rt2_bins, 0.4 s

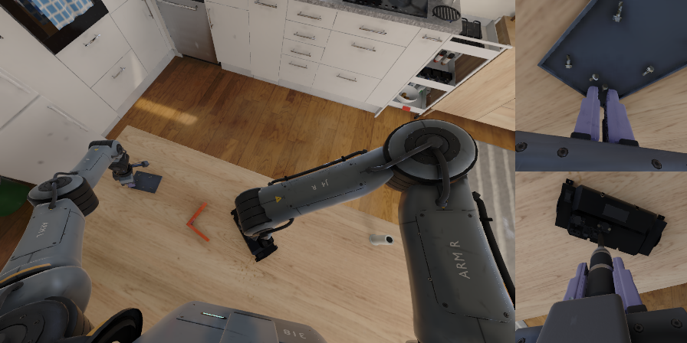R 264 13 216, 0 -2 -100, 33 94 -2, 30. L 374 694 20, -21 30 -93, -83 -55 1, 11. Base. Head 10 68. Camera 216 10 857, 37 7 -93, 18 -98 0

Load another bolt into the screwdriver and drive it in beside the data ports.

0 128 128 128 128 128 128 252 127 128 127 128 128 128 234 128 128 128 128 128
